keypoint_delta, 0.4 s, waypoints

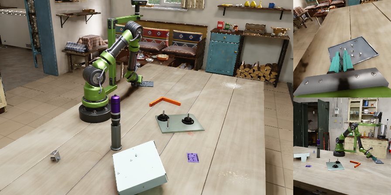R -36 578 1547, 22 51 83, 97 0 -25, 12. Camera 1361, 2 41 91, 100 -4 0

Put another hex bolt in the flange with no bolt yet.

R500504500501500500501500500
